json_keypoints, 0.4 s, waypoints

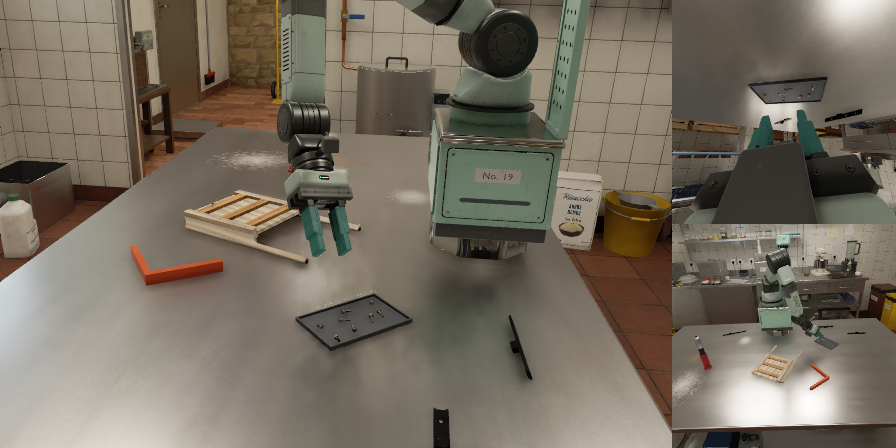R 262 291 91, -30 62 -72, -80 -58 -17, 36. Camera 167 1158 469, 9 -93 -36, -99 -11 3
{"arm": {"points": [297.8, 215.6, 178.1, 284.4, 306.8, 96.2, 239.4, 274.4, 86.8]}}

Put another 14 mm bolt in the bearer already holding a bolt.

{"arm": {"points": [239.8, 241.6, 98.7, 206.5, 344.3, 39.3, 159.4, 313.6, 39.1]}}
